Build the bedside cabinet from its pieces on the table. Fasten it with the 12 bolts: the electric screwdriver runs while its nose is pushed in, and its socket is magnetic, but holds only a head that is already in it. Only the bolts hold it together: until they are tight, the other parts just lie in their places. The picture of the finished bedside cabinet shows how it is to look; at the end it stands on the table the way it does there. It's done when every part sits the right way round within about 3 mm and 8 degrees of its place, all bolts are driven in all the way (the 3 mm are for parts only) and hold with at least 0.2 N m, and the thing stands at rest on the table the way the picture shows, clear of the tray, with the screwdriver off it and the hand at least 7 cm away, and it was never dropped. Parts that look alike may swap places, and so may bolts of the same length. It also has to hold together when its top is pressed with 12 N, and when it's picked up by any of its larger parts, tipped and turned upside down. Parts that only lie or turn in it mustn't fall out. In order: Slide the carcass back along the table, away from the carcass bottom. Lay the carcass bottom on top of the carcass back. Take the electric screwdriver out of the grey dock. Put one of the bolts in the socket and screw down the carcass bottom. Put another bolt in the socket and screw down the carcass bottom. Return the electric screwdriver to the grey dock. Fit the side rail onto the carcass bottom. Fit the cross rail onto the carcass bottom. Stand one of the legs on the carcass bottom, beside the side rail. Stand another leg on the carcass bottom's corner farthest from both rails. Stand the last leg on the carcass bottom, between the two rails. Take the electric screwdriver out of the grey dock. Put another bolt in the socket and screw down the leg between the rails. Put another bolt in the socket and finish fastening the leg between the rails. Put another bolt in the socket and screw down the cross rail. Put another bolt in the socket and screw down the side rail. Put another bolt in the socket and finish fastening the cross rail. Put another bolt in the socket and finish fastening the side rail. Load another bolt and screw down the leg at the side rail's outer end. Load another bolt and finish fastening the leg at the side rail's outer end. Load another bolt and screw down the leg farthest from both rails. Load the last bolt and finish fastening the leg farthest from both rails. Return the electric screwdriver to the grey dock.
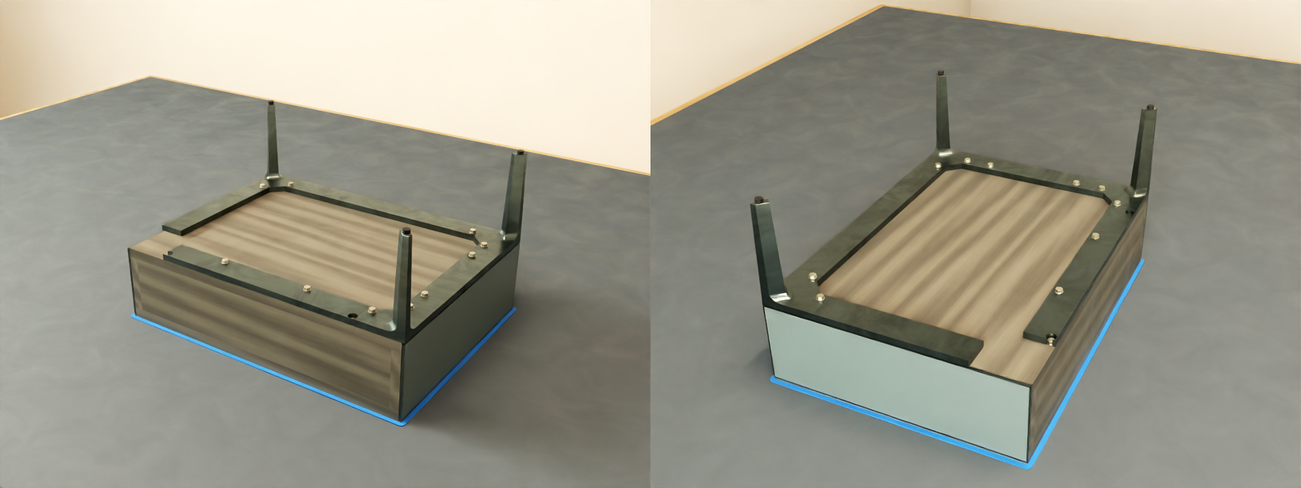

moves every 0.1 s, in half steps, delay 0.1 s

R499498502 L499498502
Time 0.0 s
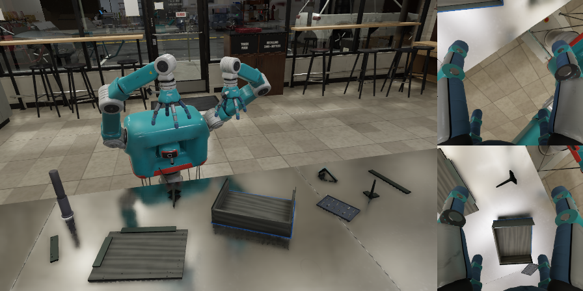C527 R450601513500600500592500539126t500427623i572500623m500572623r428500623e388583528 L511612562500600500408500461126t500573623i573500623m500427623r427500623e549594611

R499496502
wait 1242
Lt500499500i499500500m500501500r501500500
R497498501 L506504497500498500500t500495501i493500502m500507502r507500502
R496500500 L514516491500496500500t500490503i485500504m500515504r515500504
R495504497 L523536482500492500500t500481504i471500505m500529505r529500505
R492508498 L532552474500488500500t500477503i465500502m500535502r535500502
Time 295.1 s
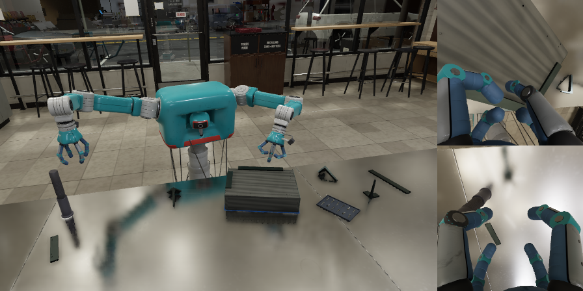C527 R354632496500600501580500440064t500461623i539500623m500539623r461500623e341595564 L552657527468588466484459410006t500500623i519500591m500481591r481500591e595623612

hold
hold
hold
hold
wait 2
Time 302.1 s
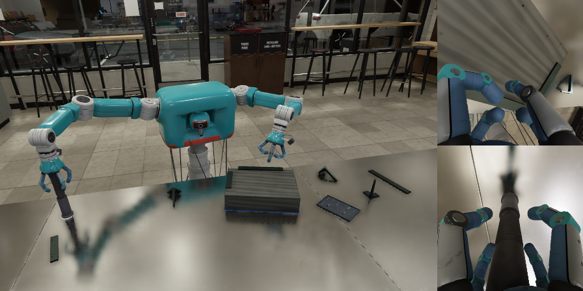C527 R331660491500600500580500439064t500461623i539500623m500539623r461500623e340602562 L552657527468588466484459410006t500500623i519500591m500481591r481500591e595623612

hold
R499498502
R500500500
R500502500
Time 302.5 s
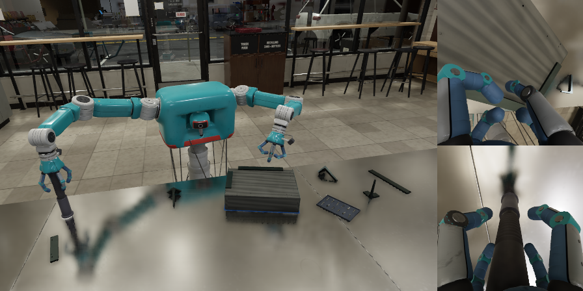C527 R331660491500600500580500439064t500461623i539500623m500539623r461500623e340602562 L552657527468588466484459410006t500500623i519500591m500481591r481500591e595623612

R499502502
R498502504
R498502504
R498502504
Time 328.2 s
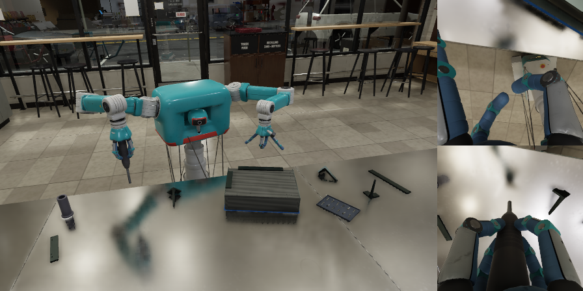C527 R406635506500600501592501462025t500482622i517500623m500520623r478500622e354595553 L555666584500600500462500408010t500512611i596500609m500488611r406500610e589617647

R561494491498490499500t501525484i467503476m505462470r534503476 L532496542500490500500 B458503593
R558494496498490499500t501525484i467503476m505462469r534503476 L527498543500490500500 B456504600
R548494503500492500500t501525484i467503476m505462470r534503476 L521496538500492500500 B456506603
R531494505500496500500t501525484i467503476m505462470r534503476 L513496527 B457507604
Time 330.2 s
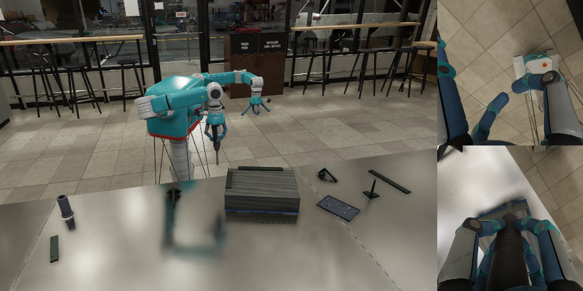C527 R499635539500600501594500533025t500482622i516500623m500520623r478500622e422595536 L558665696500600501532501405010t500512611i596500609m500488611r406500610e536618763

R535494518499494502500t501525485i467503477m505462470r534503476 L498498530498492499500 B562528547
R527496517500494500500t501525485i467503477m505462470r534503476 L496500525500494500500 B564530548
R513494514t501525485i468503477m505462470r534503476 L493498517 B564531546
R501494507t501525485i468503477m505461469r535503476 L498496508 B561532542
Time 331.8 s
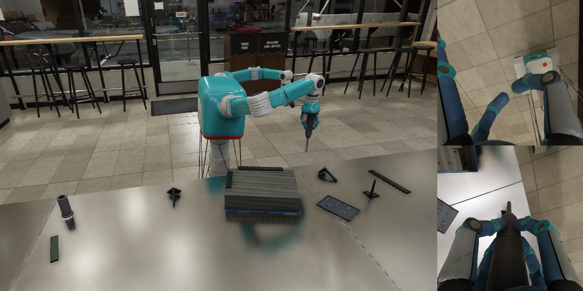C527 R603635564499600500580501559025t500482623i516500623m500520622r478500623e538595535 L613666732500600500559500419010t500512611i596500609m500488611r406500610e566618787

R455494461501510498500t501525484i468503477m505462470r535503475 L513494453501510498500 B512536435
R455494461500510500500t501525484i468503477m505462469r535503475 L513496453501510498500 B514534428
R464496470500508500500t501525484i468503477m505462469r535503475 L511500461500508500500 B516532421
R469496473500506500500t501525484i468503477m505462470r535503475 L510498464500508500500 B517530414
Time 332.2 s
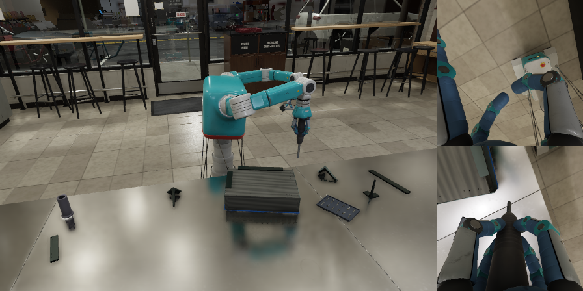C527 R587635548500600500589500545025t500482623i516500623m500520622r477500623e522595532 L625666712500600501545500411010t500512611i596500609m500488611r406500610e583618775

R468496474500506500500t501525484i468503477m505462470r535503475 L505496464500508500500 B519527410
R471494478500506500500t501525484i468503477m505462470r535503475 L500496470 B520524407
R481496481t501525484i468503477m504462469r535503475 L500498473500502500500 B521521402
R478494482500504500500t501525484i469503477m504462469r535503475 L497496471498504499500 B522519398
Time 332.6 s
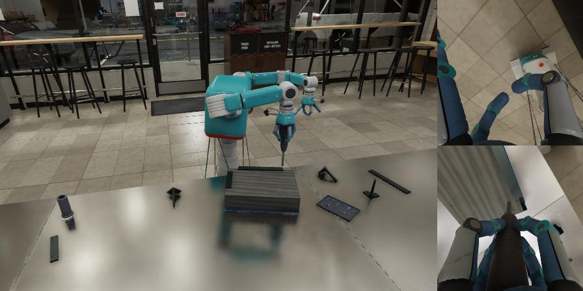C527 R561635530500600501598500520025t500482623i515500623m500520622r477500623e491595535 L641666678500600501520501402010t500512611i596500609m500488611r406500610e617618745

R474494484500504500500t501525484i469503478m504462470r535503475 L494496472498504499500 B523515396
R479496484t501525484i469503478m504462470r535503475 L492498476500504500500 B524511394
R481496485499502502500t501525484i469503478m504462470r535503475e487508502 L491498477 B525508391
R480496487499504502500t501525484i469503478m504462470r535503475 L490496477500502500500 B526504389
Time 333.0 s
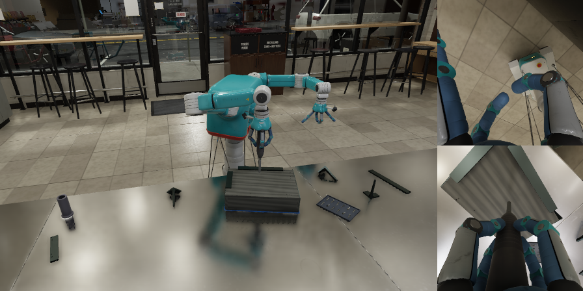C527 R532635519500600500600501495025t500482623i515500623m500520622r477500623e466596545 L646666642500600500494500400010t500512611i596500609m500488611r406500610e640618714

R481494488t501525484i469503478m504462469r535503475 L489496478 B528500388
R484494487t501525484i469504478m504462469r535503475 L490496486 B529497393
R500494487500498500500t501525484i469504478m504462469r536503475 L493496496 B530493402
R515494485500496500500t501525484i470504478m504462469r536503474 L498498508500496500500 B531490411
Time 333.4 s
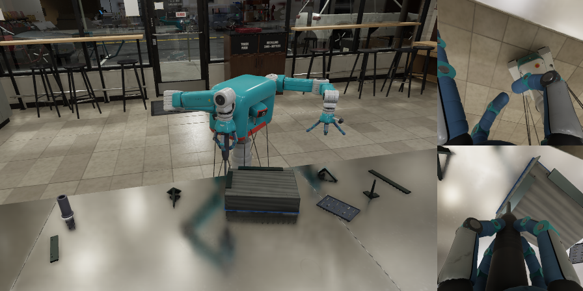C527 R493635518499600501593501464025t500482622i515500623m500520622r477500623e441596565 L640665599500600500464500407010t500512611i596500609m500488611r406500610e656618669

R527496478498492499500t501525484i470504479m504462469r536503475 L505498516500492500500 B531487425
R542496472498490499500t501524484i470504479m504462469r536503474 L517498524500490500500 B531484440
R547496470500490500500t501524484i470504479m504462469r536503474 L523496525500488500500 B529482445
R532496474500492500500t501524484i470504479m504462469r536503474 L516498517500492500500 B528481446
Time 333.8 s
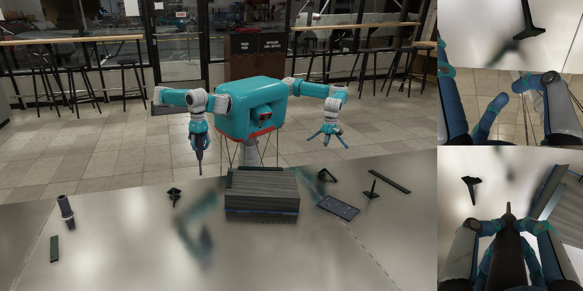C527 R472635519500600501584500446024t500482622i515500623m500520622r477500623e431596577 L632666569500600500446500416010t500512611i596500609m500488611r406500610e666618632

R511494483500494500500t501524484i471504479m504462469r536503474 L503496511498496499500 B526478450
R507494486500496500500t501524484i471504479m504462469r536503474 L501496507500496500500 B524476455
R507494486500496500500t501524485i471504480m504462470r536503474 L503496506500496500500 B522474458
R506496485t501524485i471504480m504462470r536503474 L503496506500496500500 B520472463
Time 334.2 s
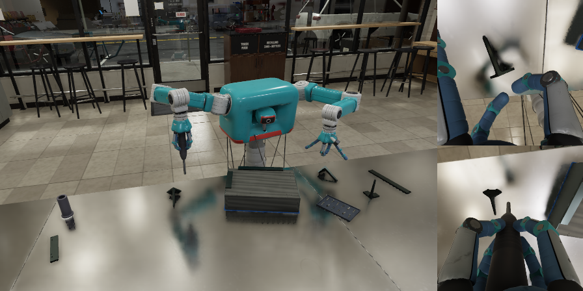C527 R453635523500600501574500433024t500482622i515500623m500520622r477500623e426595588 L620666545500600500432500426010t500512611i596500609m500488611r406500610e667618599

R507496483498496499500t501524485i471504480m504462470r536503474 L503496506500496500500 B517470468
R509494482497496501500t501524485i471504480m504462470r537503474 L505496507500496500500 B515468473
R509494482499496502500t501524485i471504480m504462470r537503474 L507498508500496500500 B513466479
R510494480500494500500t501524485i471504480m504462470r537503474 L510498507500496500500 B511464484
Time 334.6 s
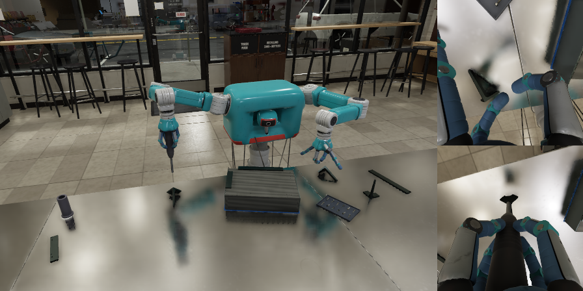C527 R442635526500600500566500425024t500482622i515500623m500520622r477500623e423595594 L610665531500600500425500434010t500512611i596500609m500488611r406500610e665618580

R512494481500494500500t501524484i471504480m503462469r537503473 L513496509500494500500 B508463490
R515494481500496500500t501524484i471504480m503462469r537503473 L514494512500494500500 B506462497
R517494480500494500500t501524484i471504480m503462469r537503473 L516496513500494500500 B504460504
R517494480500494500500t501524485i472504480m503462470r537503473 L517498511500494500500 B502460510
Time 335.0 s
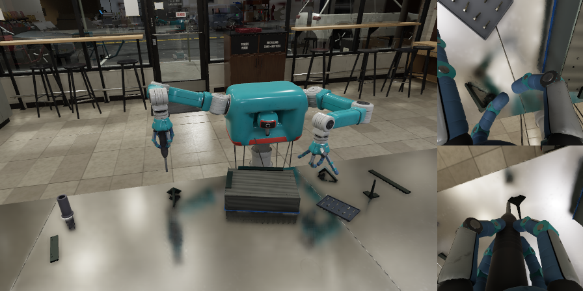C527 R437635526500600501563500423024t500482622i514500623m500520622r477500623e423596595 L605665524501600500423501437010t500512611i596500609m500488611r406500610e664618565

R516494481500496500500t501524485i472504481m503462470r537503473 L517498511500496500500 B501459511
R508494493t501524485i472504481m503462470r537503473
R493496510t501524485i472504481m503462470r537503473 L493496501
R486496518497502501500t501524485i472504481m503462470r537503473 L486496497500504500500
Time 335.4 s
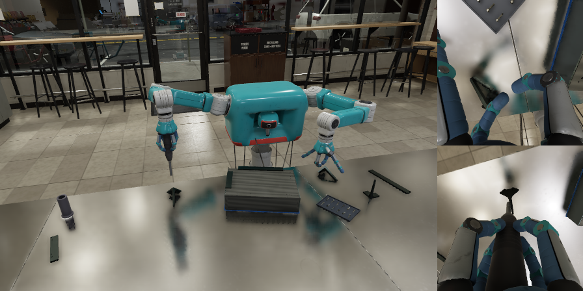C527 R443635519500600501567501426024t500482622i515500623m500520622r477500623e425596588 L610666526500600500426501433010t500512611i596500609m500488611r406500610e668618569

R485494519498504499500t501524485i472504481m503462470r537503473 L487496495
R492496511t501524485i472504481m503462470r537503473 L492498498500502500500
R498496504t501524485i472504481m503462470r537504473 L499496502
R506496497t501524485i472504481m503462470r537504473 L506496505
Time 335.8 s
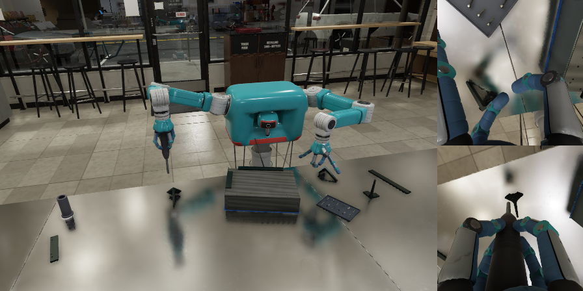C527 R438635524501600500565500424024t500482622i514500623m500520622r477500623e423596593 L606665525500600501423501436010t500512611i596500609m500488611r406500610e665618567

R509494491500498500500t501524485i472504481m503462470r537504472 L509498505498498499500
R505494494t501524485i472504481m503462470r537504472
R499496502t501524485i472504481m503462470r537504472 L499496502500500500500 B500500500
Ri472504481m503462470r537504472
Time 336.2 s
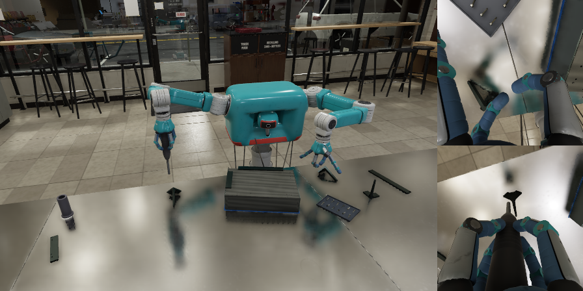C527 R440635523501600501565500424024t500482622i514500623m500520622r477500622e424596592 L607666525501600500424501435010t500512611i596500609m500488611r406500610e666618568

Ri472504481m503462470r537504472
Rt501524485i472504482m503462470r538504472 L502498501
Rt501524485i473504482m503462470r538504472
R502494501t501524485i473504482m502462470r538504472
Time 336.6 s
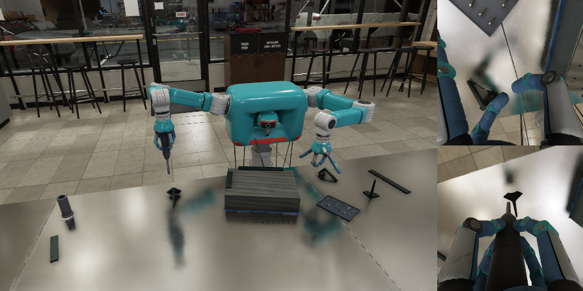C527 R439635523501600500565500424024t500482622i515500623m500520622r477500622e424596592 L607666525501600500424501436010t500512611i596500609m500488611r406500610e665618567

Ri473504482m502462470r538504472
Ri473504482m502462470r538504472 L501496503
Ri473504482m502462470r538504472
Ri473504482m502462470r538504472
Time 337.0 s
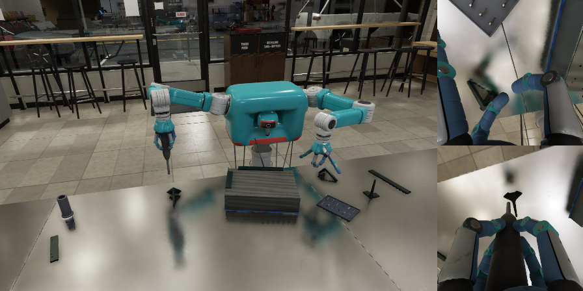C527 R439635523501600500565500424024t500482622i515500623m500520622r477500622e424596592 L607666525501600500424501436010t500512611i596500609m500488611r406500610e665618567

Ri473504482m502462470r538504472
Ri473504482m502462470r538504472
Ri473504481m502462470r538504471
R500494504i473505482m502462470r538504471
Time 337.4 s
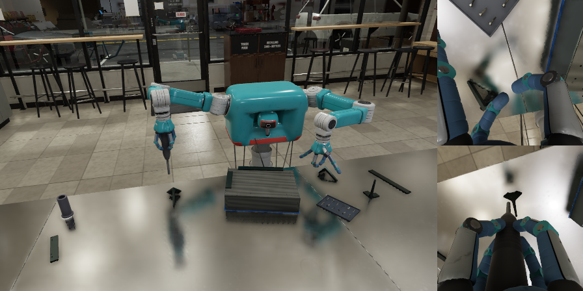C527 R439635523501600500565500424024t500482622i515500623m500520622r477500622e424596592 L607666525501600500424501435010t500512611i596500609m500488611r406500610e665618567

Ri473505482m502462470r538504471
Ri473505482m502462470r538504471
R499494502i473505482m502462470r538504471
Ri473505482m502462470r538504471
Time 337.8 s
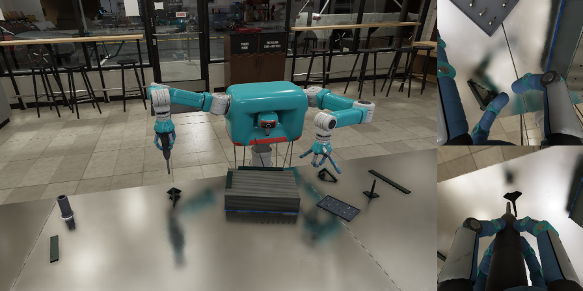C527 R439635523501600500565500424024t500482622i515500623m500520622r477500622e424596592 L607666525501600500424501435010t500512611i596500609m500488611r406500610e666618567

Ri473505482m502462470r538504471
Ri473505482m502462470r538504471
Ri473505482m502462470r538504471
Ri473505482m502462470r538504471
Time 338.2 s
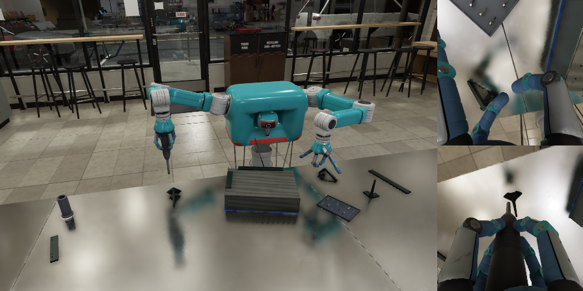C527 R439635523501600500565500424024t500482622i515500623m500520622r477500622e424596592 L607666525501600500424501435010t500512611i596500609m500488611r406500610e666618567

Ri473505482m502462470r538504470
Ri473505482m501462470r538504470
Ri473505482m501462470r538504470
Ri473505483m501462471r538504471
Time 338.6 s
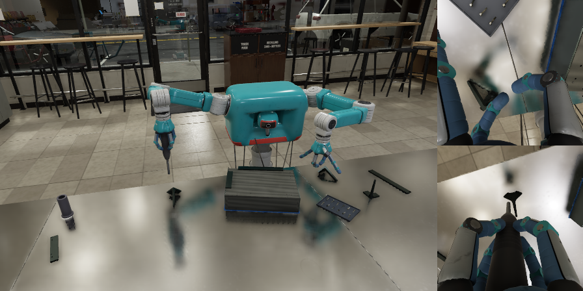C527 R439635523501600500565500424024t500482622i515500623m500520622r477500622e424596592 L607666525501600500424501435010t500512611i596500609m500488611r406500610e666618567

Ri473505483m501462471r538504471
Ri473505482m501462470r538504470
Ri473505482m501462470r538504470
Ri473505482m501462470r538504470
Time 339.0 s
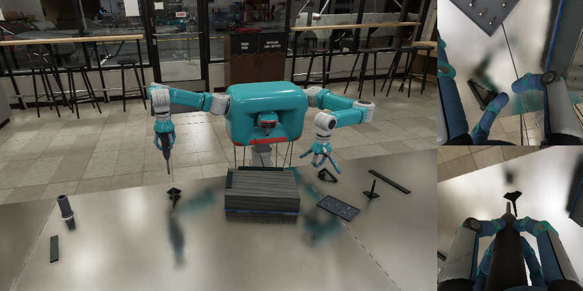C527 R439635523501600500565500424024t500482622i515500623m500520622r477500622e424596592 L607666525501600500424501435010t500512611i596500609m500488611r406500610e666618567

Ri474505482m501462470r538504470
Ri474505482m501462470r538504470
Ri474505482m501462470r538504470
Ri474505483m501462471r538504471
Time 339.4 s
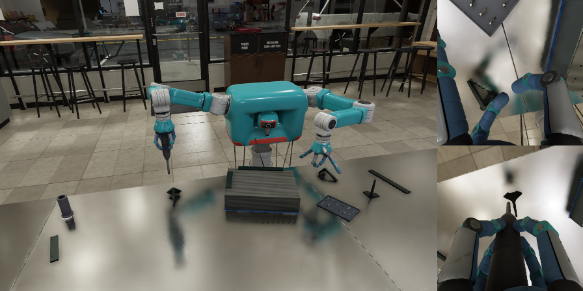C527 R439635523501600500565500424024t500482622i515500623m500520622r477500622e424596592 L607666525501600500424501435010t500512611i596500609m500488611r406500610e666618567

Ri474505483m501462471r538504471
Ri474505482m501462470r538504470
Ri474505482m501462470r538504470
Ri474505482m501462470r538504470
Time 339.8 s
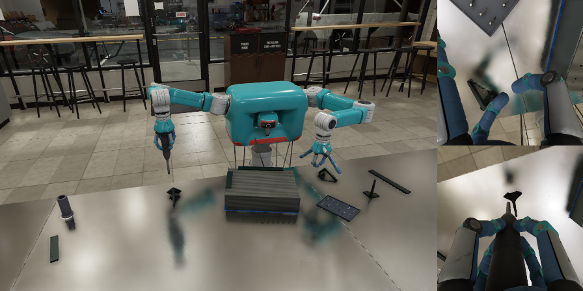C527 R439635523501600500565500424024t500482622i515500623m500520622r477500622e424596592 L607666525501600500424501435010t500512611i596500609m500488611r406500610e666618567

Ri474505483r538504471
Ri474505483r538504471 B501500500
Ri474505483r538504471 B507500500
Ri474505483r539504470 L500496500 B515500500
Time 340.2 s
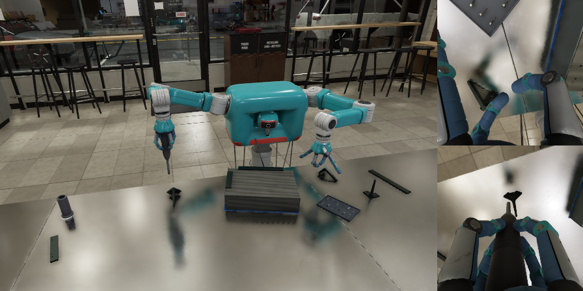C527 R439635522501600500565500424024t500482622i515500623m500520622r477500622e424596591 L607665524501600500424500435010t500512611i596500609m500488611r406500610e666618566

Ri474505483r539504470 B517500500
Ri474505483r539504470 B510500500
Ri474505483m500462471r538504470
Ri474505483r539504470
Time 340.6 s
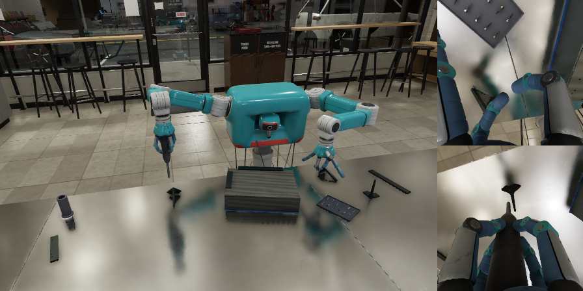C527 R440635517501600501565500424024t500482622i515500623m500520622r477500622e425596586 L608666519501600501424501435010t500512611i596500609m500488611r406500610e666618562

Ri474505483r539504470
Ri474505483m500462470r539504470
Ri474505483r539504470
Ri474505483r539504470
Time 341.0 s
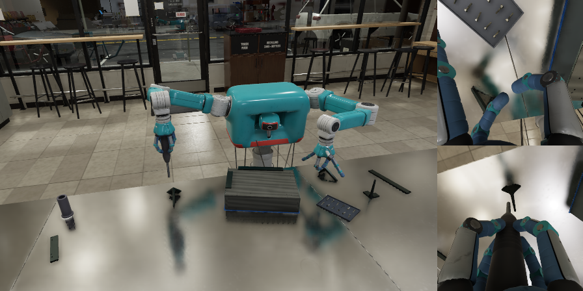C527 R440635517501600501565500424024t500482622i515500623m500520622r477500622e425596586 L608666519501600500424501435010t500512611i596500609m500488611r406500610e666618561

Ri474505483m500462471r539504470
Ri474505483r539504470
Ri474505483r539504470
Ri474505483r539504470
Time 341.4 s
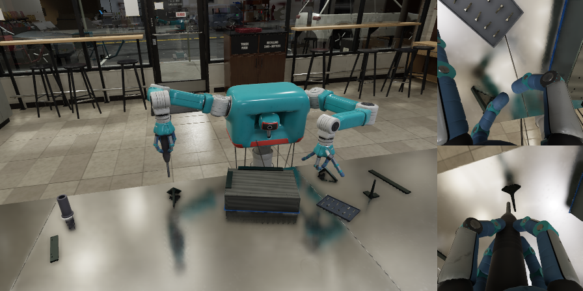C527 R440635517501600500565500424024t500482622i515500623m500520622r477500622e425596586 L608666519501600500424501435010t500512611i596500609m500488611r406500610e666618561

Ri474505483r539504470
Ri475505483r539504470
Ri475505484r539504470
Ri475505484r539504470
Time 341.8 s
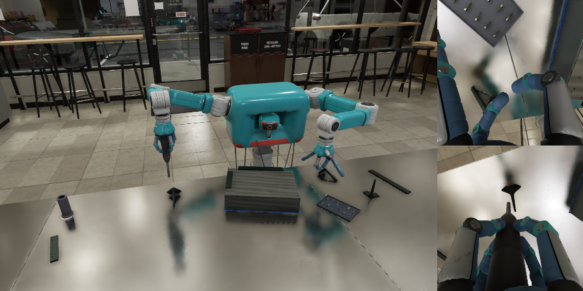C527 R440635517501600500565500424024t500482622i515500623m500520622r477500622e425596586 L608666519501600500424501435010t500512611i596500609m500488611r406500610e666618561

Ri475505484m499462471r539504470
Ri475505484m499462471r539504470
Ri475505484m499462471r539504470
Ri475505484m499462471r539504470
Ri475505484m499462471r539504470
Ri475505484m499462471r539504470
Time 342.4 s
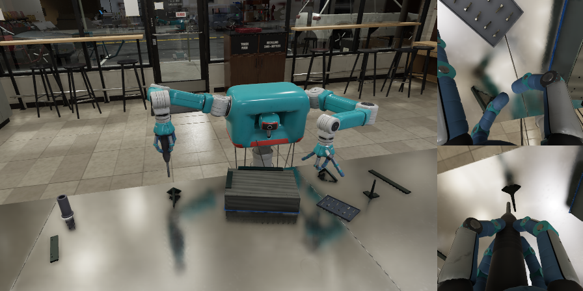C527 R440635517501600500565500424024t500482622i515500623m500520622r477500622e425596586 L608666519501600500424501435010t500512611i596500609m500488611r406500610e666618561

Ri475505484m499462471r539504470
Ri475505484m499462471r539504470
Ri475505484m499462471r539504470
Ri475505484m499462471r539504470
Ri475505484m499462471r539504470
Ri475505484m499462471r539504470
Ri475505484m499462471r539504470
Ri475505484m499462471r539504470
Ri475505484m499462471r539504470
Ri475505484m498462471r539504470
Ri475505484m498462471r539504470
Ri475505484m498462471r539504470
Ri475505484m498462471r539504470
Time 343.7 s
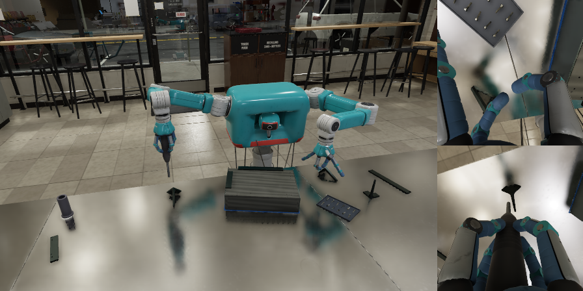C527 R440635517501600500565500424024t500482622i515500623m500520622r477500622e425596586 L608666519501600500424501435010t500512611i596500609m500488611r406500610e666618561

Ri475505484m498462471r539504470
Ri475506484m498462471r539504470
Ri475506484m498462470r539504469
Ri475506484m498462470r539504469
